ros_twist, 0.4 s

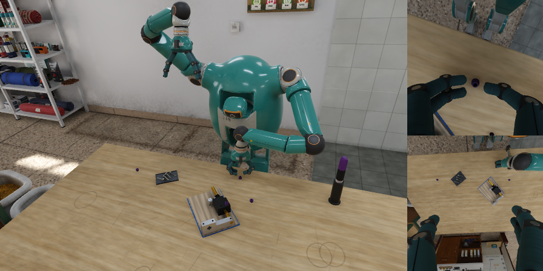R 344 -160 542, 26 0 -96, 0 100 0, 126, tips 0 -75 146, 12 74 147, -12 74 147. L 279 57 22, 1 -4 -100, -26 96 -4, 27, tips 0 22 129, 12 -21 131, -12 -21 130. Base. Camera 1276 358 906, -77 -37 -53, -38 92 -9

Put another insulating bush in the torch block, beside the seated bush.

right_twist: {linear: {x: 0.000, y: 0.000, z: 0.000}, angular: {x: 0.00, y: 0.00, z: 0.00}}
right_gripper: {position: 0.126}
right_thumb: {thumb_x: 0.000, thumb_y: 0.000, thumb_z: 0.000}
right_index: {index_x: 0.000, index_y: 0.000, index_z: 0.000}
right_middle: {middle_x: 0.000, middle_y: 0.000, middle_z: 0.000}
left_twist: {linear: {x: 0.000, y: 0.001, z: -0.004}, angular: {x: 0.00, y: 0.00, z: 0.00}}
left_gripper: {position: 0.027}
left_thumb: {thumb_x: 0.000, thumb_y: 0.000, thumb_z: 0.000}
left_index: {index_x: 0.000, index_y: 0.000, index_z: 0.000}
left_middle: {middle_x: 0.000, middle_y: 0.000, middle_z: 0.000}
cmd_vel: {linear: {x: 0.000, y: 0.000}, angular: {z: 0.000}}
